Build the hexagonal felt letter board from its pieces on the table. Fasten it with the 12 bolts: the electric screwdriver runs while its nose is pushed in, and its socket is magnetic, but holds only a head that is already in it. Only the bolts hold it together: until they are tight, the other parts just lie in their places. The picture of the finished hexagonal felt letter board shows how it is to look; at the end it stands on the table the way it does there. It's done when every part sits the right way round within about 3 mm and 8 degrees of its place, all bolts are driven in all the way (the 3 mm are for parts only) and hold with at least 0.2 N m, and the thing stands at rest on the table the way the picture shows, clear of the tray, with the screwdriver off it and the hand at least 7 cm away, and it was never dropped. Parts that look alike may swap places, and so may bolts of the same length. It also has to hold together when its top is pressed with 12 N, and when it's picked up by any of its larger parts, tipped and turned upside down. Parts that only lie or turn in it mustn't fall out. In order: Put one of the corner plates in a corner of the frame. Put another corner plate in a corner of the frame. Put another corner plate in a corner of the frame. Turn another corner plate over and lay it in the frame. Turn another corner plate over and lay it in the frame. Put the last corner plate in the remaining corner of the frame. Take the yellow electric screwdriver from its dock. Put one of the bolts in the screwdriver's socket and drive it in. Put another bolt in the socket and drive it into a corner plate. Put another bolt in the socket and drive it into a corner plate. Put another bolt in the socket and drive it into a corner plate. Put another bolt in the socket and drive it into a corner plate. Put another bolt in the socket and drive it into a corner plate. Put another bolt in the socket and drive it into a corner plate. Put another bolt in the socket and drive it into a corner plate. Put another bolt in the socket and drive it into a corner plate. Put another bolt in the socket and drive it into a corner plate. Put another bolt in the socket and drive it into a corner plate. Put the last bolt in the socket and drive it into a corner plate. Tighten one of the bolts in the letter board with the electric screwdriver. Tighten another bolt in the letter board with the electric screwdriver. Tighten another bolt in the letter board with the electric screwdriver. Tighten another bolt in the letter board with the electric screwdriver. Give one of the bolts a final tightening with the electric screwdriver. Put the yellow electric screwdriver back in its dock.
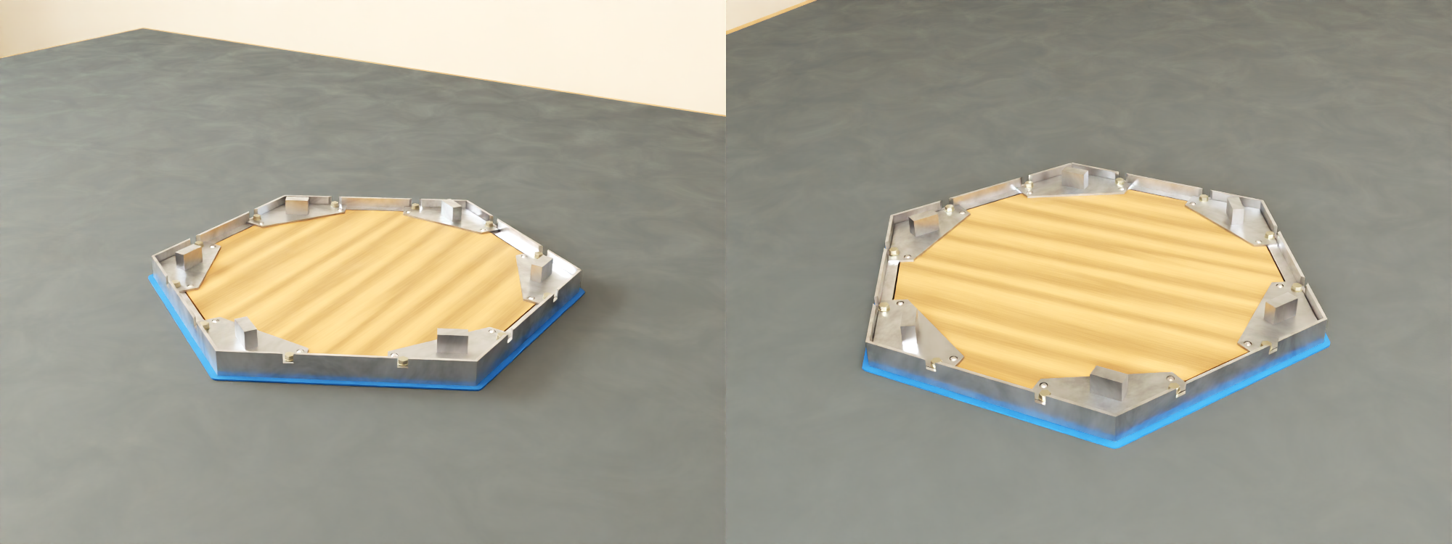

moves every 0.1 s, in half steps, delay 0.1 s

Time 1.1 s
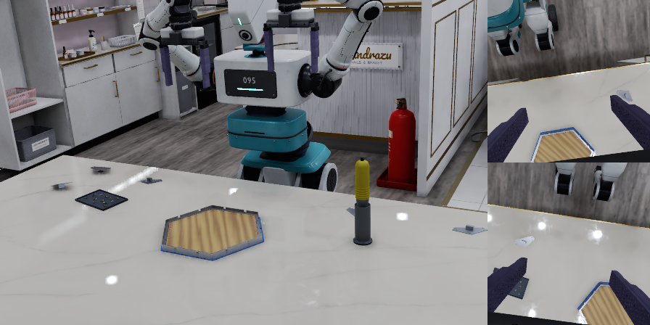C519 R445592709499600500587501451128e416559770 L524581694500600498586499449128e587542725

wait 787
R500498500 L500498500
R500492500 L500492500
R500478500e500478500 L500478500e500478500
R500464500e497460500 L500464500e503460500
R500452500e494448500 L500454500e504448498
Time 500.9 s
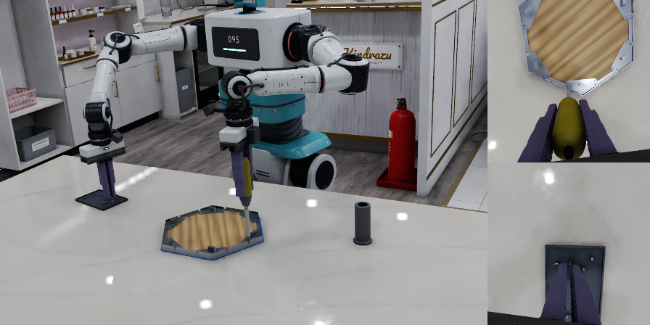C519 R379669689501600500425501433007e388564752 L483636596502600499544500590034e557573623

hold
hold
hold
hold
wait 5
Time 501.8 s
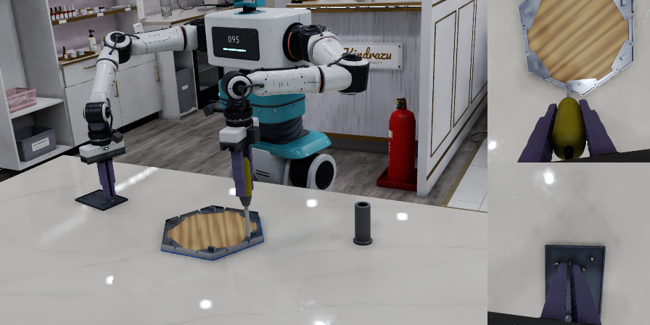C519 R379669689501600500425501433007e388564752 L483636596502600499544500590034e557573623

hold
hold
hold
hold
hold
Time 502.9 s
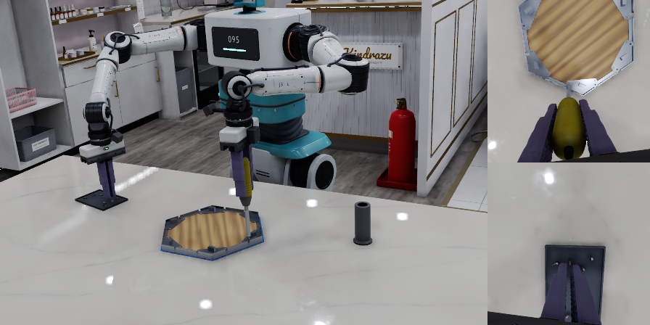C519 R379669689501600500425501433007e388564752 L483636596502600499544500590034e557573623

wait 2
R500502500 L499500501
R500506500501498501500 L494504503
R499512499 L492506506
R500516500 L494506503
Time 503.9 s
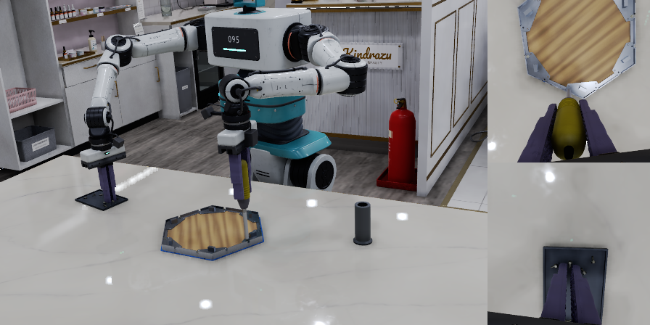C519 R379673689500600501426501433007e389567750 L482638596502600499544500590034e556574623

R500506500
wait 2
L500498500
hold
L500500500
L500504500
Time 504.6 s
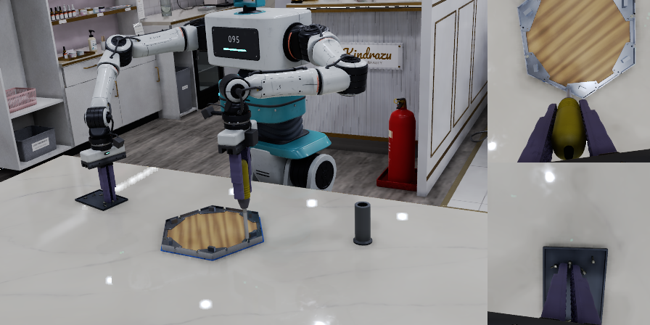C519 R379673689500600501426501433007e389567750 L482638596502600499544500590034e556574623

L500506500
L500504500
L499502501
hold
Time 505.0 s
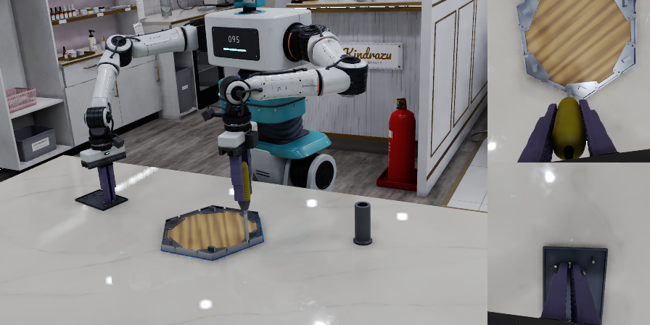C519 R379673689500600501426501433007e389567750 L482639596502600499544500590034e556574623

hold
L499498499
hold
hold
hold
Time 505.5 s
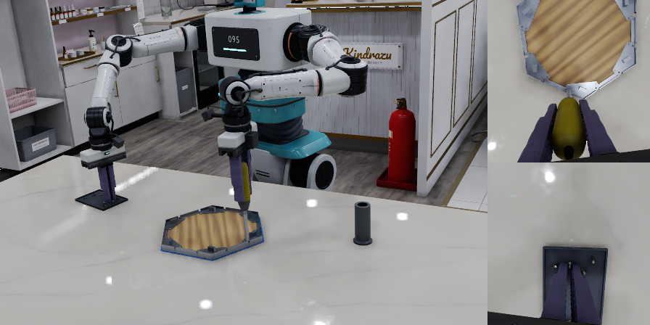C519 R379673689500600501426501433007e389567750 L482639596502600499544500590034e556574623

hold
R500506500500500500493
L500504500
L500508500
L500508500
hold
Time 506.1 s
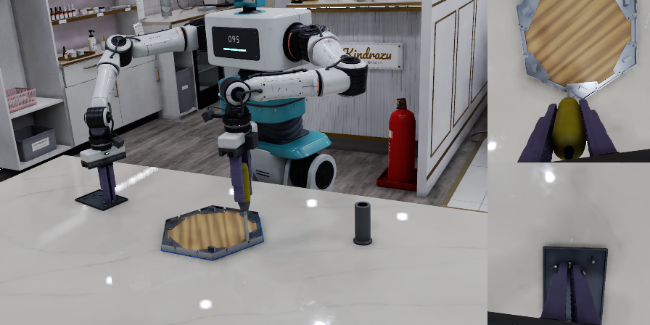C519 R379673689500600501426501433004e389567750 L482640596502600499544500590034e556575623

L500508500
hold
L500508500
hold
hold
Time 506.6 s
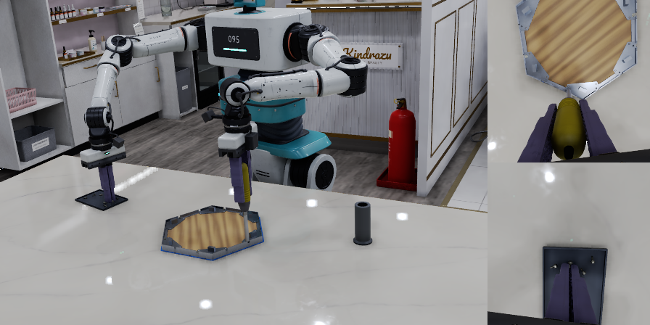C519 R379673689500600501426501433002e389567750 L482640596502600499544500590034e556575623

hold
hold
hold
hold
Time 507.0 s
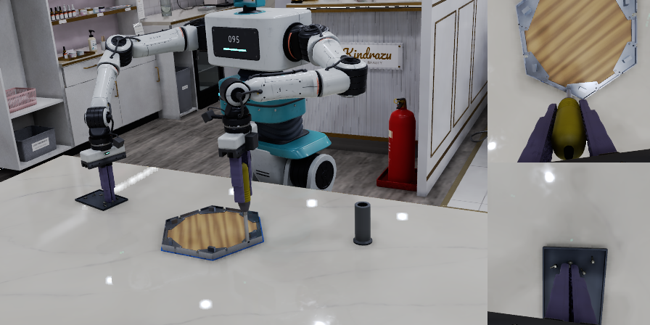C519 R379673689500600501426501433002e389567750 L482640596502600499543500590034e556575623

hold
hold
R500504500
R500494500 L500508500501496501500
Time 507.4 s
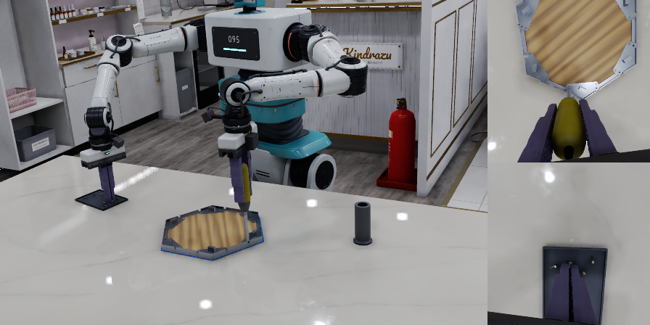C519 R379673689500600501426501433002e389567750 L482640596502600499544500590034e556575623

R501482501497500497500 L500510500501494501500
R503468500488502492500 L500508500500490500500
R510460504479504484500 L499508501500488500500e501496499
R519460520471504476500 L500508500500488500500
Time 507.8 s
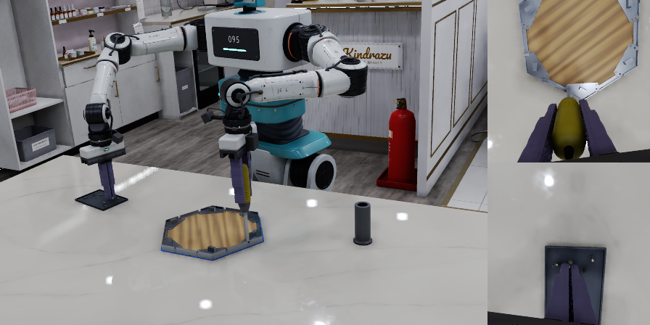C519 R379669689503600497426500433002e387565754 L482640596502600500539500592034e556575623

R528464537463502472500 L500506500499488501500
R530476547460504469500e479514638 L500506500499488501500
R532488551460504466500 L500508500501486501500
R532492548460504466500 L500508500501486501500
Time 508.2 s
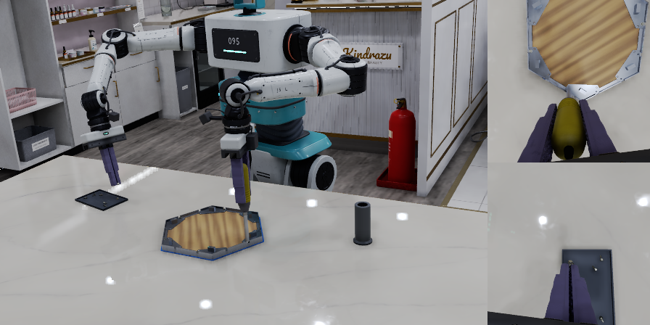C519 R385663696521594471423497436002e381565780 L482640596502600499531500595034e556574623

R532492548460504466500 L500508500499488501500
R533490550460502466500 L500508500499488501500
R532490551462502468500 L500508500500488500500
R531488552462502468500 L500508500500488500500
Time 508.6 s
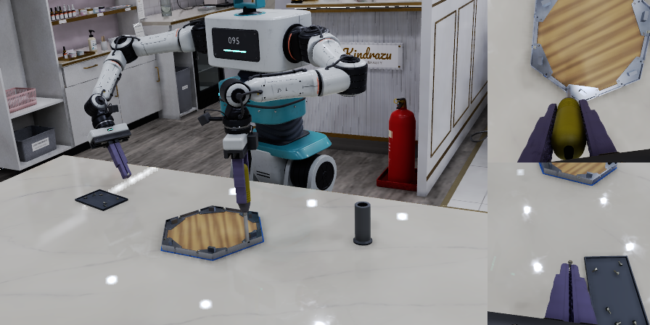C519 R392661706540573445421497439002e385575806 L482640595502600500521500598034e556574623

R529486554460502466500 L500508500500486500500
R528484555462502468500 L500508500499486501500
R525484556465502470500 L500508500500488500500
R522488550471500476500 L500508500501488501500
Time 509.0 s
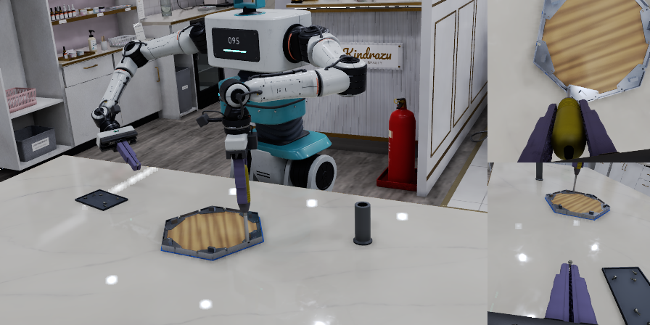C519 R399658718553543427419499441002e391581819 L483641595502600500511500599034e556574623

R517492543478500483500 L500506500501488501500
R515496530 L499502501499490501500
R509500519 L499498501499494501500
hold
